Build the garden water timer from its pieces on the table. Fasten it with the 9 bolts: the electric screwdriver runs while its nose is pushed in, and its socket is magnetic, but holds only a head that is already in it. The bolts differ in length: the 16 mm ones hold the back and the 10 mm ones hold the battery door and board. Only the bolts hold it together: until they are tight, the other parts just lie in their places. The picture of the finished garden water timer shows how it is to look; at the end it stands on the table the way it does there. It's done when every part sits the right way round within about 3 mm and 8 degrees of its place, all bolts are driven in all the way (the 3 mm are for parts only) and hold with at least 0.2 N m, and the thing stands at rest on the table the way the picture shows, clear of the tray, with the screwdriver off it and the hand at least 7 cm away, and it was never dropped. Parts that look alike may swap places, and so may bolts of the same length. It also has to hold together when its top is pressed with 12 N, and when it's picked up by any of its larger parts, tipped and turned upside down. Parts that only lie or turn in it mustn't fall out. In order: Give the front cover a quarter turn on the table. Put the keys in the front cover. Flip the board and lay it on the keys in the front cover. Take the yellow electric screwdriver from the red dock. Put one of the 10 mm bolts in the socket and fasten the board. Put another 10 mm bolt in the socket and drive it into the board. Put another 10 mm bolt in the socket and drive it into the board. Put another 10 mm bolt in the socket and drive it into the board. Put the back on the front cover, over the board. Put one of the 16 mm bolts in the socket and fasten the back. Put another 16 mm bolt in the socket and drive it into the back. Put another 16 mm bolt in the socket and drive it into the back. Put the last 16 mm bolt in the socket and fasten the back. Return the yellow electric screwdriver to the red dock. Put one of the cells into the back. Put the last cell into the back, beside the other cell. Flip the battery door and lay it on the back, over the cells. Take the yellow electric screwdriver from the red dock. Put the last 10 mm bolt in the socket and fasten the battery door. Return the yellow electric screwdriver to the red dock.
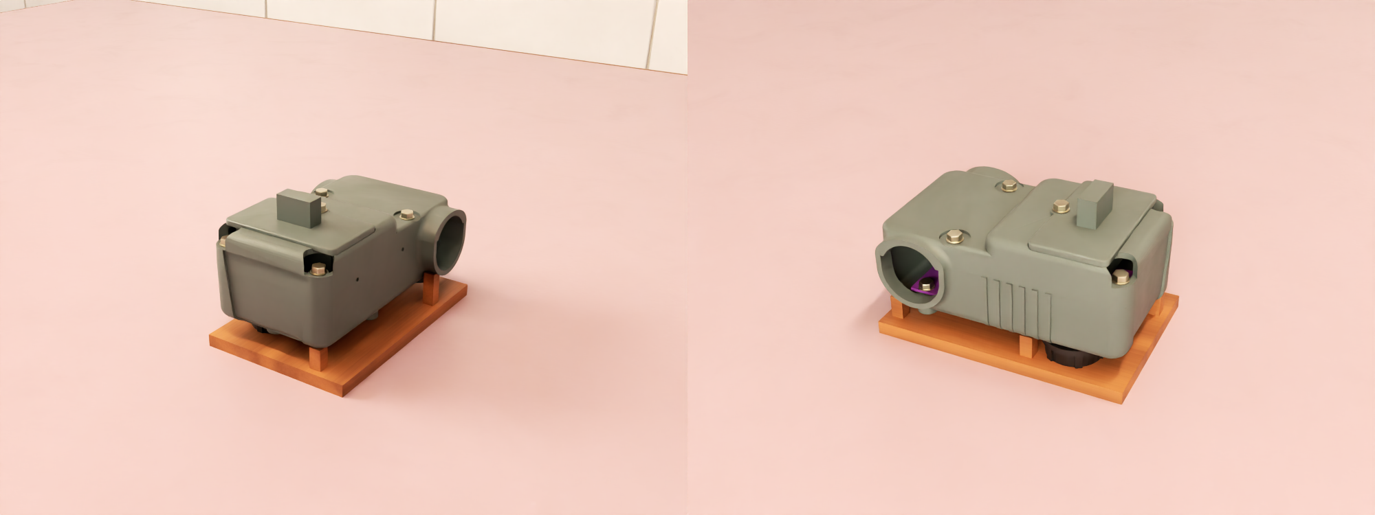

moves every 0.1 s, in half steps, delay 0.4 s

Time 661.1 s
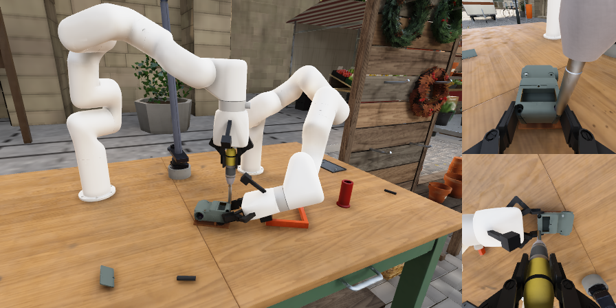C520 R503573428500600501401500515031e402486455 L501613423408537514515500599061e579518491

R499468502
R499454502 L503500499500500500517
R497444501
R493440501
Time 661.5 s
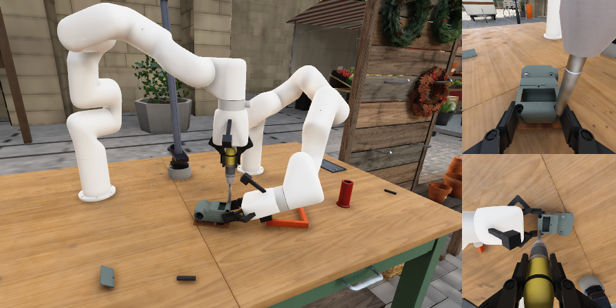C520 R502572429501600501401501511031e401486455 L501613424408537514515500599061e578518491

R494444499
R494460499
R496482500
L503500499
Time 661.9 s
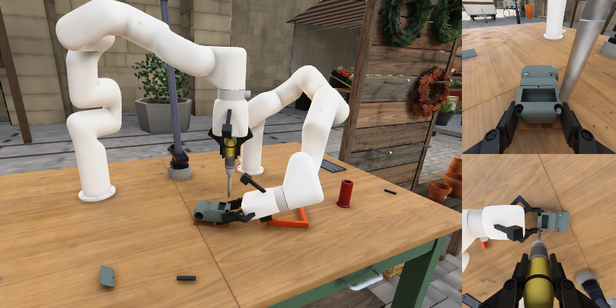C520 R502564429500600501401500511031e400485456 L501613424408537514515500599064e578518491

L514492497
L530484495
L546474494501498498500
L555470497508496497496
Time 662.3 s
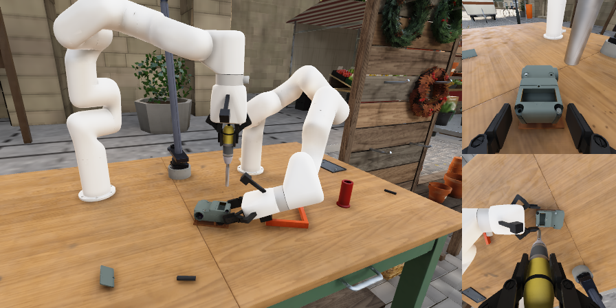C520 R500555429500600501401500511031e398484457 L501612424408537514515500599078e578518491

L569468506522490490500
L582470517536482483492
L589472527545476476500
L594474535550472474493
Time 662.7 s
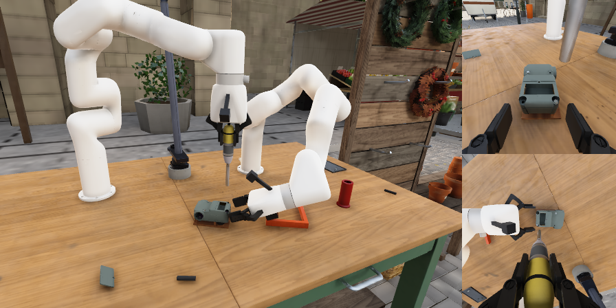C520 R500555429500600501401500511031e398484457 L507609423408538514514499599078e579516494

L597472539551470472500
L601474543554466471496
L595474547551464472500
L591478552551462472496
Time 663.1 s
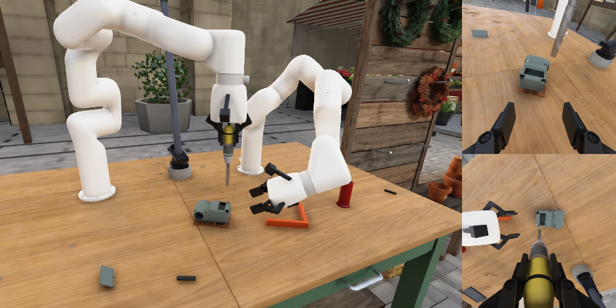C520 R501555429500600502401500511031e398484457 L524603426412546512500475597071e575506501

L594480555549458471500
L589486557548456473495
L589488562547454472500
L590490564545452471496
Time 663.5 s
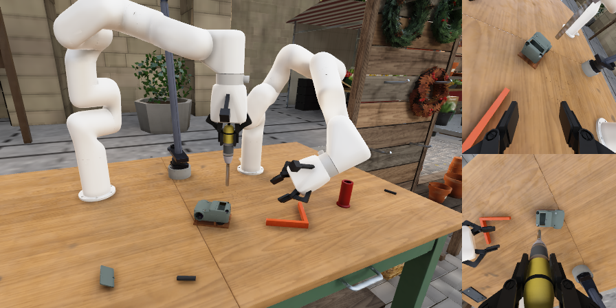C520 R501555429500600501401500511031e398484457 L546597437421560510465442573059e563493510

L587490567543448470500
L578492568542448472495
L577494570538446471500
L577500574536444472496
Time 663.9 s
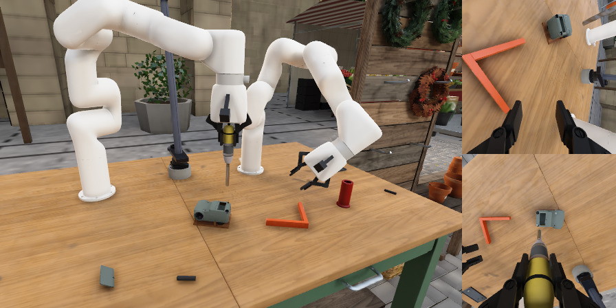C520 R501555429500600501401500511031e398484457 L563594448430571509437433538051e557489515

L580502577533442473500
L573508574531444474496
L571510578529440473500
L566510580526438474496
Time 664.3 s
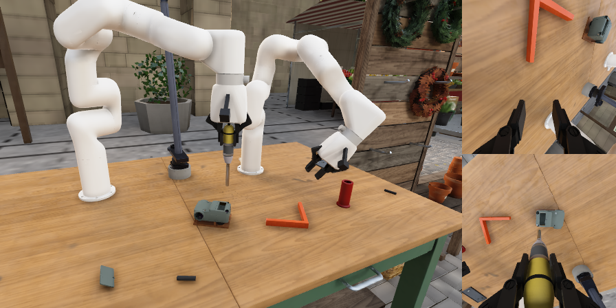C520 R500555429500600501401500511031e398484457 L583592465445583507417447482039e548484521

L564512584524438475500
L561514582521440476496
L561520587519438476500
L558524588516438477496
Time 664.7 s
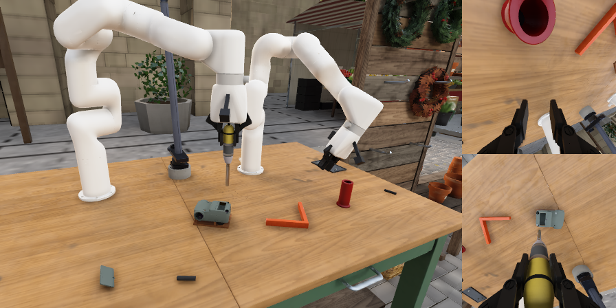C520 R501555429500600501401500511031e398484457 L597593479457590505425467443033e545483524

L555528586512438477500
L552530587510438476496
L553528585509442478500
L554528588506442481500
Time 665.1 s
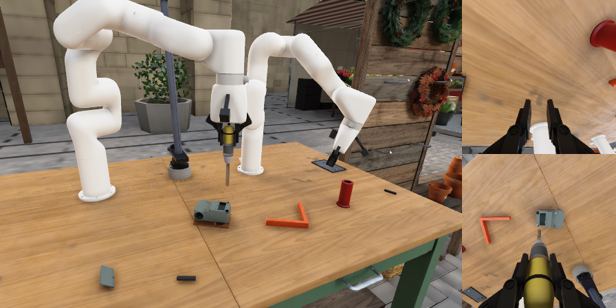C520 R501555429500600501401500511031e398484457 L610596498471596503457490410024e542482527

L547528585503444482497
L537526577501450483496
L525520554501466487500
L517512536499478491500
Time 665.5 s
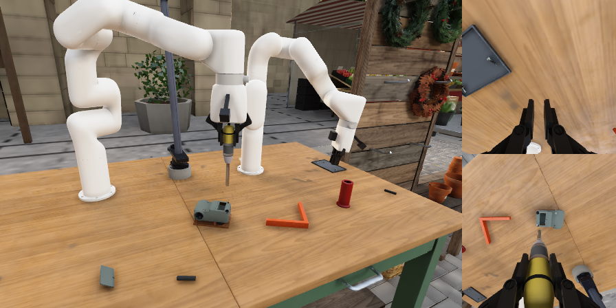C520 R501555429500600501401500511031e398484457 L622602517486599501501501400015e543482530

L509506515501490494500
hold
hold
hold
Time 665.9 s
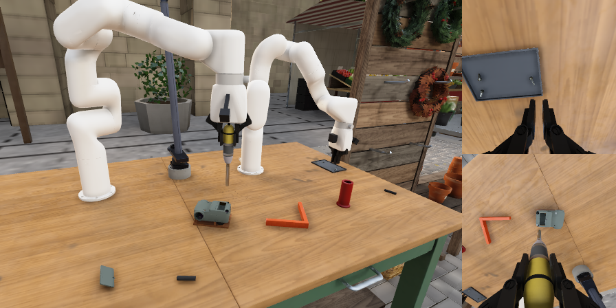C520 R500555429500600501401500511031e398484457 L630607533496600500536501407011e548483532

hold
hold
hold
hold
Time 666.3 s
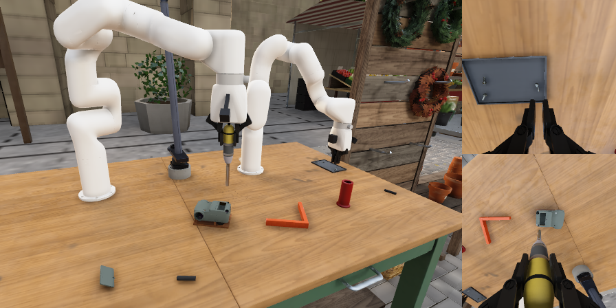C520 R501555429500600501401500511031e398484457 L631608535499600500540500408011e548483532

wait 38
L500504500496498498500
L499510502493498497500
L499516502491496496500
L500516500489496495500
L499516502489496495500
L498518504489496495500
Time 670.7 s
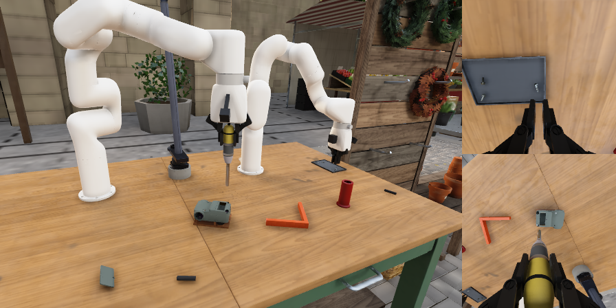C520 R501555429500600501401500511031e398484457 L631609535500600498541498409011e548483532

L497520503487496495500
L497518503488494493500
L498514504492496494500
L500512500494498498500
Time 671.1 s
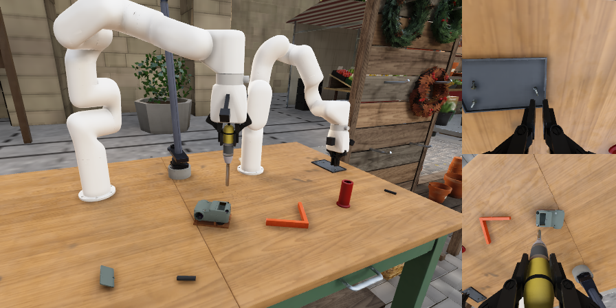C520 R500555429500600501401500511031e398484457 L631612535503599490543490410011e550484533

L500510500
L501508503
L502506501
hold
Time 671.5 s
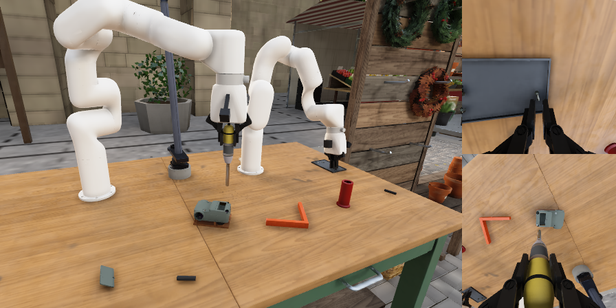C520 R501555429500600501401500511031e398484457 L631616536507598483545482413011e552485534

hold
L500500500500500500497
L500500500500500500504
hold
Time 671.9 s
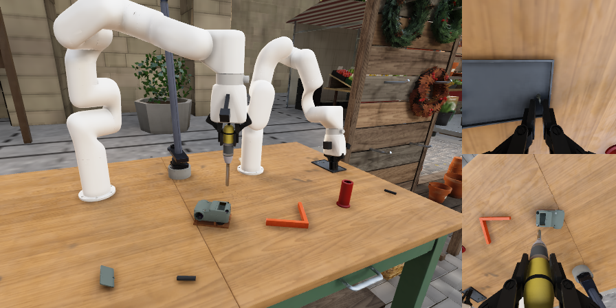C520 R501555429500600501401500511031e398484457 L631617536507598482546481413011e554485534

hold
hold
hold
hold
hold
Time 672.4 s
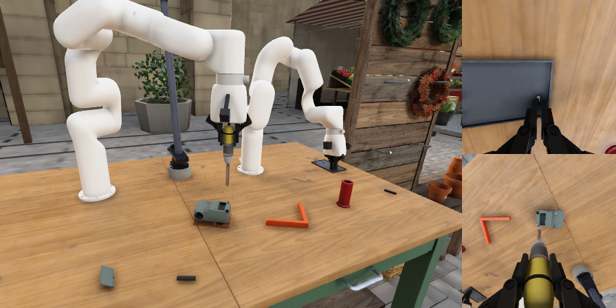C520 R501555429500600501401500511031e398484457 L631617536508598482546481413004e554485534

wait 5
L500500500504500502500
L502500501507500503500
L503500499507500503500
L504502502509500504500
L504502500509500504500
L506500502508500506500e507502503
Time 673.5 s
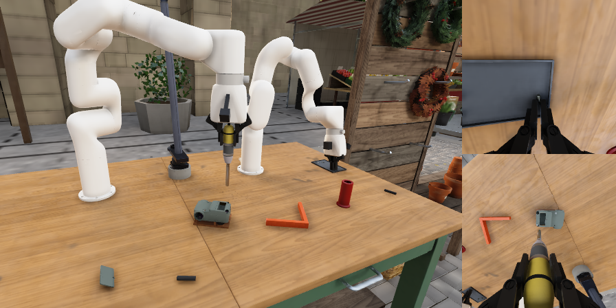C520 R501555429500600501401500511031e398484457 L631617536507598484546483413005e554485534

L507500503507500505500
L508500506506500502500
L507500503
L502500505
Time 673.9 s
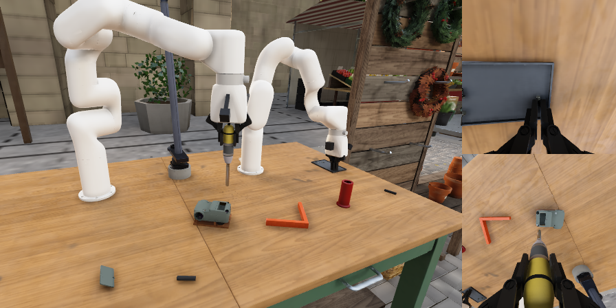C520 R501555429500600501401500511031e398484457 L632618536504599490546490412005e555486533

L500502504
L501504503
hold
hold
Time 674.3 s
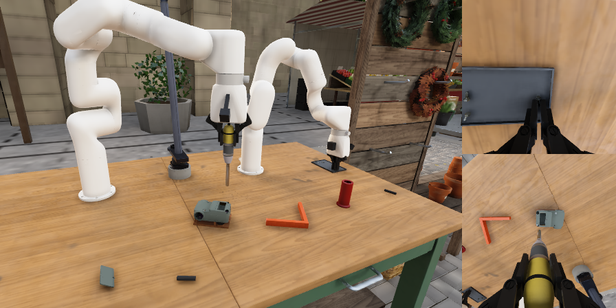C520 R500555429500600501401500511031e398484457 L633618537502600493546493412005e556486533

hold
hold
hold
hold
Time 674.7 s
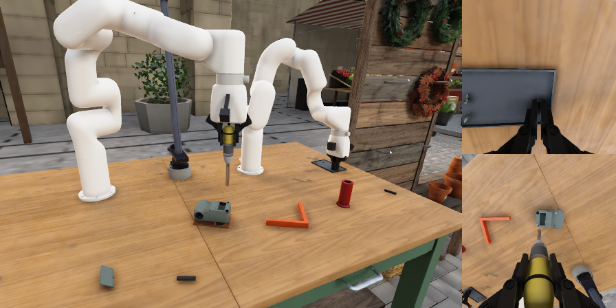C520 R501555429500600501401500511031e398484457 L633618537502600493546493412005e557486534

hold
hold
hold
hold
L500500500500500500495
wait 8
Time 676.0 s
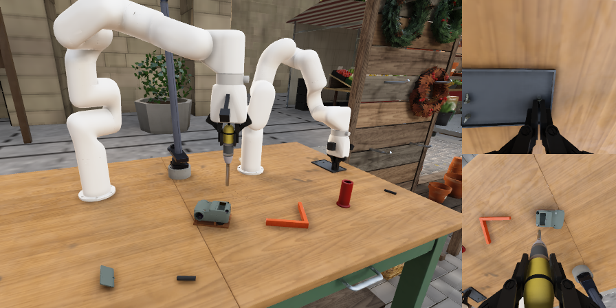C520 R501555429500600501401500511031e398484457 L633618537502600493546493412002e557486534

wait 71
R509498495 L500488500
R522498490 L498472499500502500500
R535500480500504500500 L493458491500516500500
R547502470500506500500 L482452477500536500500
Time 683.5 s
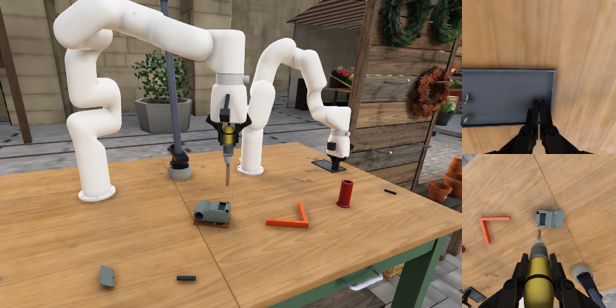C520 R501555429500600501401500511031e398484457 L633618537502600493546493412002e557486534

R546500469 L468454463500558500500
R535500478500502500500 L459460452502576501500
R522496490498502499500 L450470444501584503500
R509498495 L451472442499588502500
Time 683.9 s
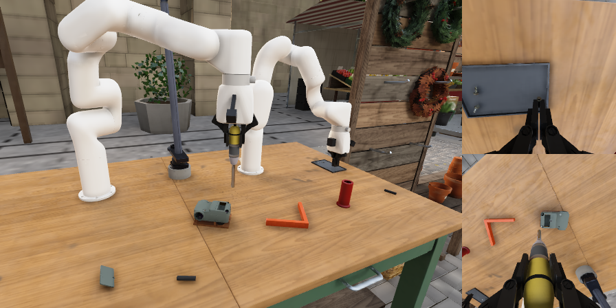C520 R506556426500600501401500513031e402486455 L632612536502600493539493408002e552485533

L445474440498588504500
L441472434498588506500
L441472434495586507500
L441478434494584508500
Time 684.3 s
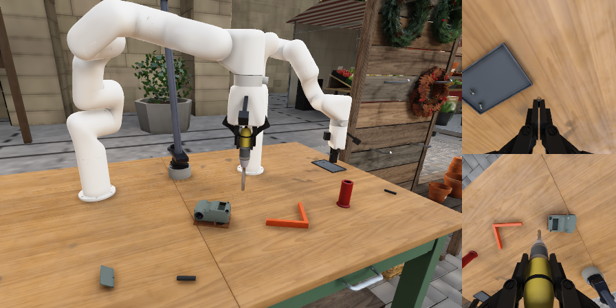C520 R513556422500600501401500515031e410490450 L623604525498600494484494402002e540482532

L439480433491586511500
L440478436490586513500
L436478431487586516500
L435482429486582518500e495500496
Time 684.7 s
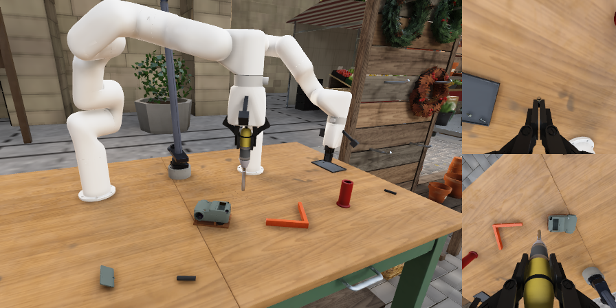C520 R513556422500600501401500515031e410490450 L611598512491599495428490432002e529481531

L432484425482582521500
L431482421479582524500
L430486418478578527500
L427490415477572529500
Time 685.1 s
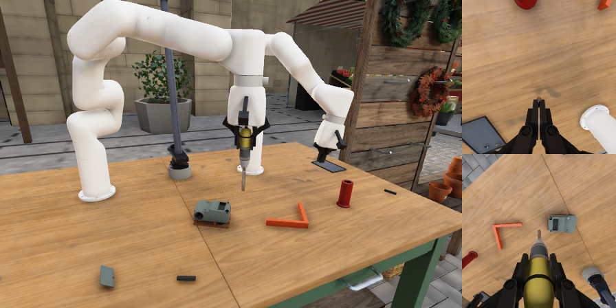C520 R513556422500600501401500515031e410490450 L597594497479598497403479489002e523481533

L426492414474566530500
L424490413471562533500
L425496416472556536500
L427502417473550538500
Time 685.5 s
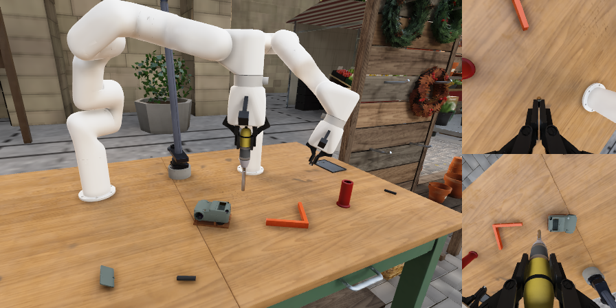C520 R513556422500600501401500515031e410490450 L580590478460592501423466554002e528481530

L427506417472544540500
L428506419471538542500
L425510416472534545500
L428516419474528546500
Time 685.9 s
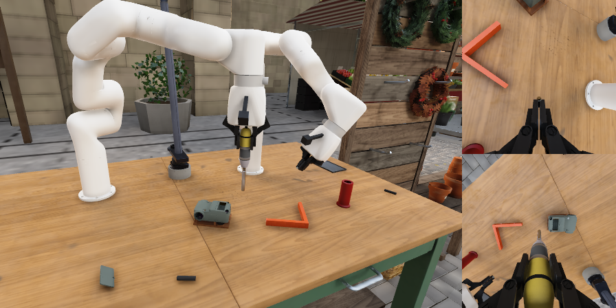C520 R513556422500600501401500515031e409490450 L566589462442582504458466584002e535482525

L426520423478522547500
L429522426480516548500e577568435
L429522426482512549500
L433520428486508548500
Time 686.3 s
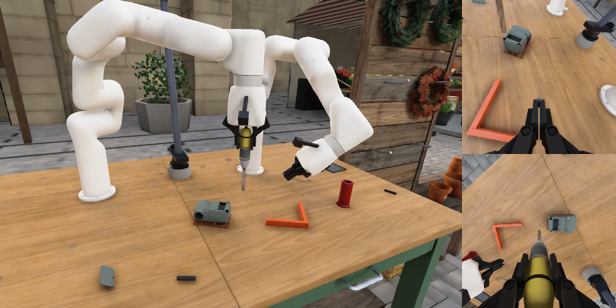C520 R513556422500600501401500515031e409490450 L550591445422562509493477597002e550487512

L434518440489506541500
L441518460494504530500
L447516476497500518500
L447514491500500511500
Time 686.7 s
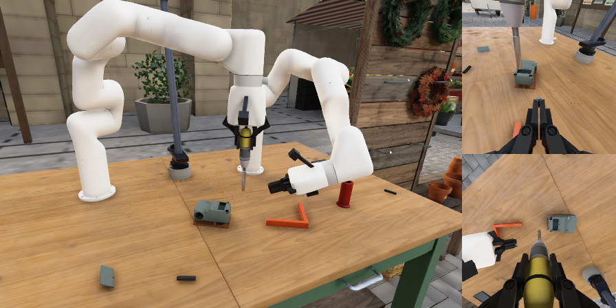C520 R513556422500600501401500515031e409490450 L535595429407533513511493599002e565501498

L455510498
L464508504
L477502503
hold
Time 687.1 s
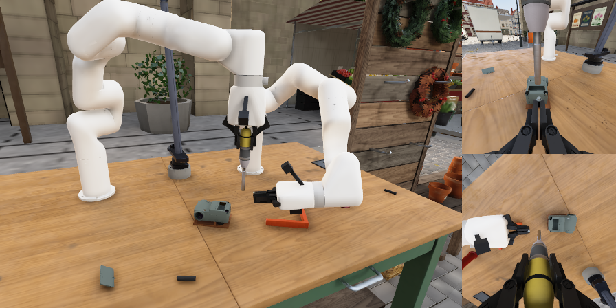C520 R513556422500600501401500515031e410490450 L522598421402515515515500599002e572515488

L502500501
L502498501
hold
hold
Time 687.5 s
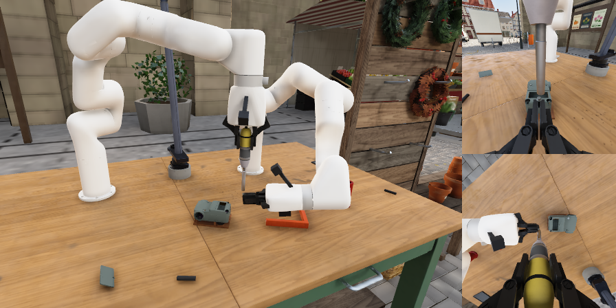C520 R513556422500600501401500515031e410490450 L516599422402514515515500599002e571515486

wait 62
R503504499
R506508496
R503512497
R502508496500502500500
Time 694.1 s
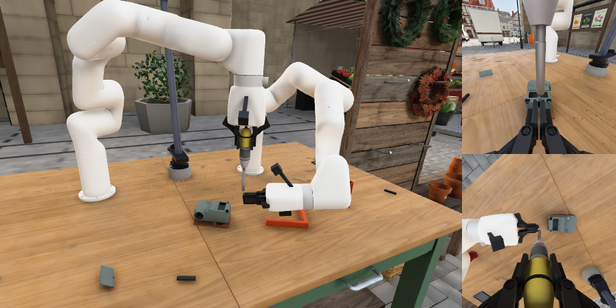C520 R513556422500600501401500515031e410490450 L516599422402514515515500599002e571514487

R502502496500512500500
R500502496500524500500
R499500502500532500500
R499500508500532500500
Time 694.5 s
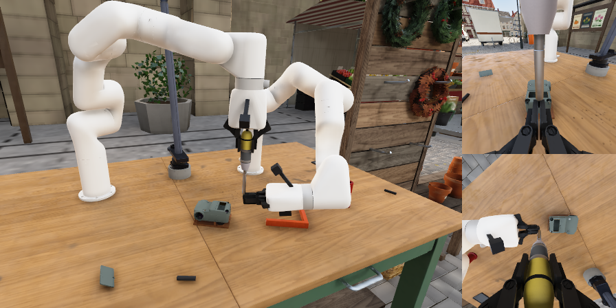C520 R513558421500600501401500515031e410491450 L516599422402514515515500599002e571514487

R496500505500532500500
R493500495500532500500
R496500494500534500500
R504500500500534500500
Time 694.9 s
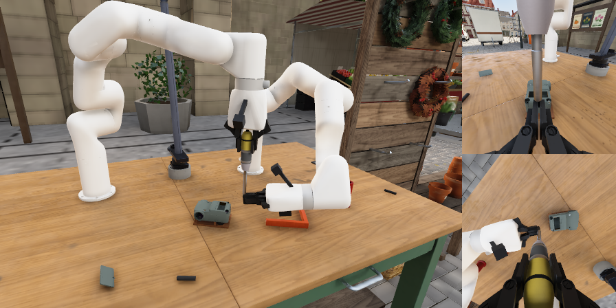C520 R513558421500600501406500533031e411491450 L516599422402514515515500599002e571514487

R503500503500532500500
R498500504500532500500
R497498501498532499500
R499498497500528500500
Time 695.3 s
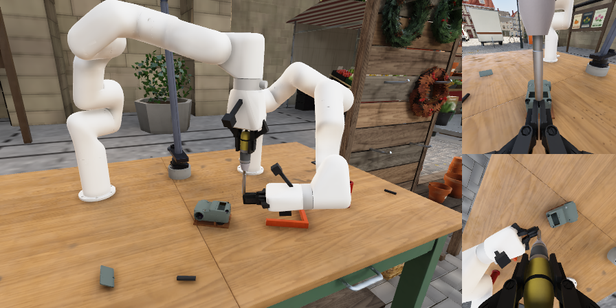C520 R513558421501600501416500555031e410490451 L516599422402514515515500599002e571514487

R501498498500506500500
R503498499500480500500
R503498503498464499500
R503498503501460498500
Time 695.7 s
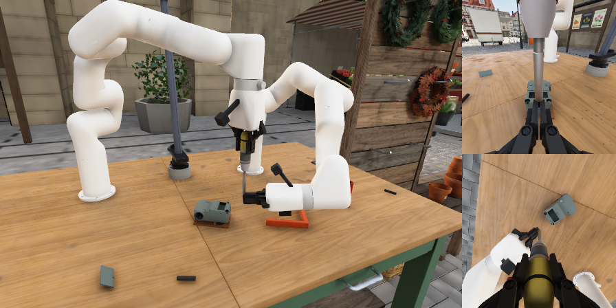C520 R513558422500600500431500573031e410490451 L516599422402514515515500599002e571514487

R500496500501460498500
R500498500500460500500
R500498500500462500500
R501498498502462501500
